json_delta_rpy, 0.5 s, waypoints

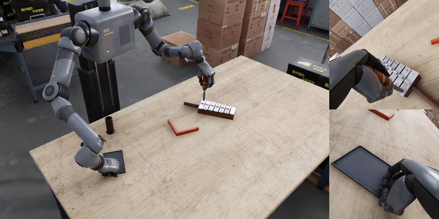R 486 -422 0, -25 0 -97, 47 88 -12, 0, tips 18 39 106, 25 54 107, 6 44 70, -13 41 62. L 508 296 154, -3 1 -100, -100 0 3, 21, tips 17 -26 123, 25 -63 125, 6 -65 125, -14 -43 56. Base. Camera 1246 -891 991, -53 60 -59, 75 66 -1

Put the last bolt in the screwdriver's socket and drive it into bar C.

{"right": {"position": {"x": 0.3, "y": 0.1, "z": -2.1}, "thumb": {"thumb_x": 0.0, "thumb_y": 1.2, "thumb_z": -0.1}, "index": {"index_x": 0.1, "index_y": -1.1, "index_z": 0.0}, "middle": {"middle_x": 0.0, "middle_y": 0.0, "middle_z": -4.8}, "ring": {"ring_x": 0.0, "ring_y": 0.5, "ring_z": -3.2}}, "left": {"position": {"x": 0.0, "y": 0.1, "z": 0.0}, "grip": 0.06, "thumb": {"thumb_x": 4.1, "thumb_y": -34.0, "thumb_z": -13.1}, "index": {"index_x": 0.0, "index_y": 14.9, "index_z": -5.0}, "middle": {"middle_x": 0.0, "middle_y": 17.0, "middle_z": -7.8}, "ring": {"ring_x": 0.2, "ring_y": 0.4, "ring_z": 0.1}}}
